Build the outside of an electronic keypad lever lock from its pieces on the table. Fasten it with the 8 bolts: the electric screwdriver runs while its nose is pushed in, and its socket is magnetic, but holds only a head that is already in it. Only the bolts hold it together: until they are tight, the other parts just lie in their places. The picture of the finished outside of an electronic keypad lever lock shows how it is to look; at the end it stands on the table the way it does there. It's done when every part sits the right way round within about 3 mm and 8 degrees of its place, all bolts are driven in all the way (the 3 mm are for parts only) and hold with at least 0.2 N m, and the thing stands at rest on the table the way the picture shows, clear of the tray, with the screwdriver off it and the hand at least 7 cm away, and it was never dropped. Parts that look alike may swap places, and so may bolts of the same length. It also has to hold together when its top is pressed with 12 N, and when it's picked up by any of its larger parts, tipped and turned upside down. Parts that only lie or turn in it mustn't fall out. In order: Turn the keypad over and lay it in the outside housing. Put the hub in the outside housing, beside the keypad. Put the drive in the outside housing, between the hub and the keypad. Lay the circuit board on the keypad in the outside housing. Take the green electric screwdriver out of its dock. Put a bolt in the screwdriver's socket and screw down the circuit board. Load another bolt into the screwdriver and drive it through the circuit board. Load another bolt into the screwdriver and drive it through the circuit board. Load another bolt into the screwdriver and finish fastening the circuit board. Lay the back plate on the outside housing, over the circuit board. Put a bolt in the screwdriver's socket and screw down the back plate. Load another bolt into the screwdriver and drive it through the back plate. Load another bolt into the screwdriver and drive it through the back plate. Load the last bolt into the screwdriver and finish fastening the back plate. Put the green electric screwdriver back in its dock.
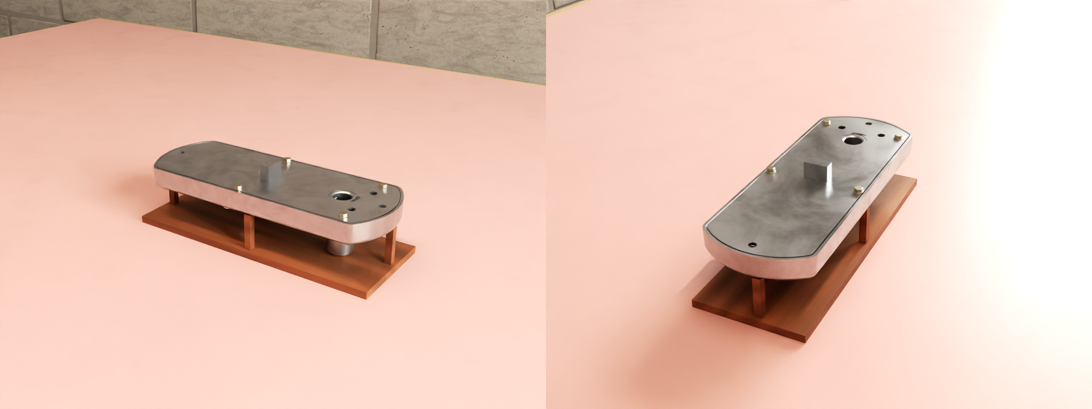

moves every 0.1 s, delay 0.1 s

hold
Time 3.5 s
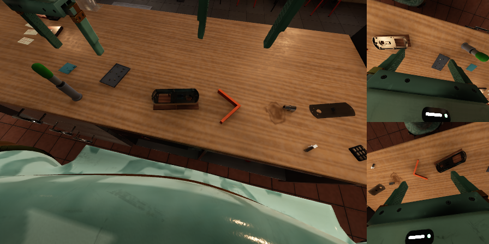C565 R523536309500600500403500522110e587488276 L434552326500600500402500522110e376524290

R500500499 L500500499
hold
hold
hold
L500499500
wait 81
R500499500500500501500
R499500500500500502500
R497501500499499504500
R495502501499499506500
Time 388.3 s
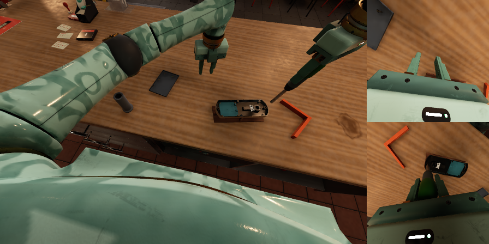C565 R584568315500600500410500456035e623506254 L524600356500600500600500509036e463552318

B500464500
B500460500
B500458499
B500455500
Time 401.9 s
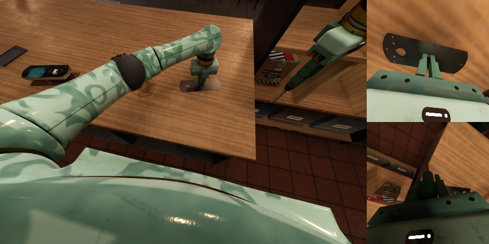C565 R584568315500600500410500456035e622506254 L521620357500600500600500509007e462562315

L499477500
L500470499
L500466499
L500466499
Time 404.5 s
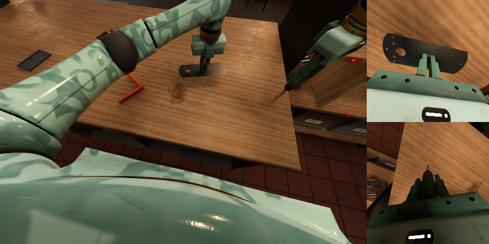C565 R584568316500600501410500456035e626506254 L521596357500600500600500509007e463551319

B500565501
B500568500
B500570500
B500571500
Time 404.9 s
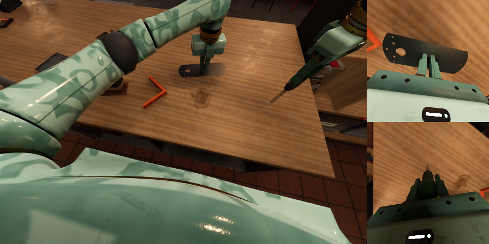C565 R584568315500600500410500456035e622506254 L521596357500600500600500510007e460551320

B500571500
B500572500
B500572500
B500570500
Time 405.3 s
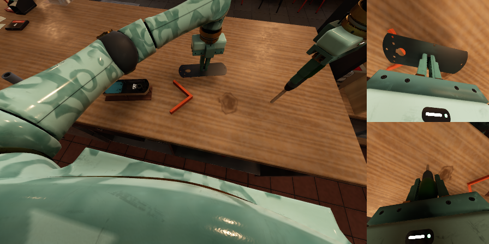C565 R584568315500600500410500456035e626506253 L521596357500600500600500509007e464551319

B500568500
B500567500
B500565500
B500562501
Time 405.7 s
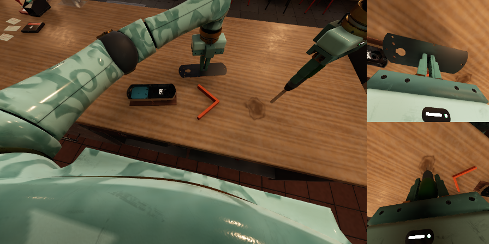C565 R584568315500600500410500456035e626506254 L521596357500600500600500509007e464551319

B500558501
B500555500
B500551500
B500545500
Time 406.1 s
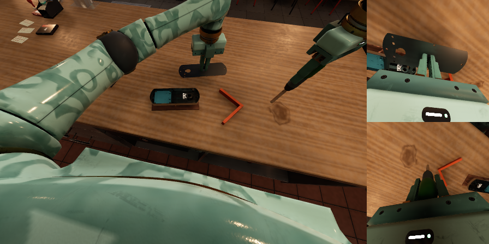C565 R584568315500600500410500456035e625506254 L521596357500600500600500509007e463551319

B500541500
B500536500
B500531500
B500525500
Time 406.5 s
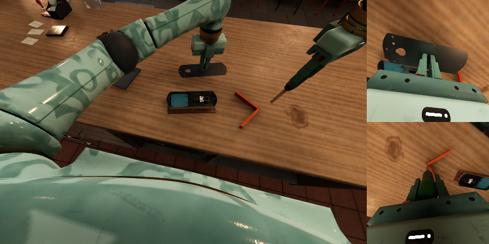C565 R584568315500600500410500456035e624506254 L521596357500600500600500509007e462551319

B500519500
B500512500
B500506500
hold
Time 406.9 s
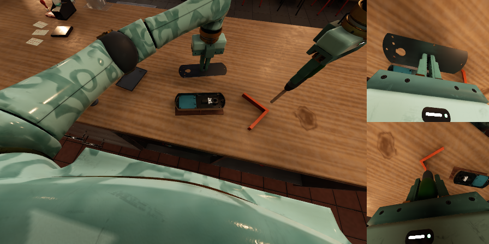C565 R584568315500600500410500456035e623506254 L522596357500600500600500509007e460551319

hold
hold
hold
hold
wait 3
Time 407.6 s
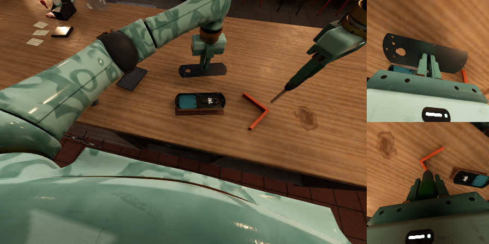C565 R584568315500600500410500456035e622506254 L521596357500600500600500509007e460551320

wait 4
L500498499500499500500
L499498499500497500500
L499499498500493500500
L499499497500489500500
L499499496500484500500
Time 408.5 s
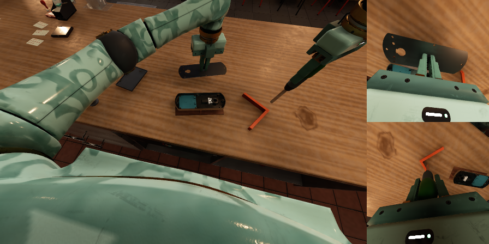C565 R584568315500600500410500456035e623506254 L521596356500600500599500515007e460551320

L499499496500479500500
L499499496500476501500
L499498495500475501500
L499499495500474500500
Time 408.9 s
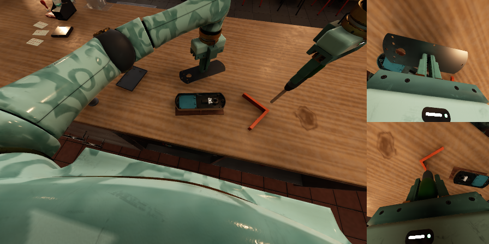C565 R584568315500600500410500456035e623506254 L521597355500600500592500540007e458550320

L499499495500474500500
L498499495500474500500
L499499495500474500500
L499499495500474500500
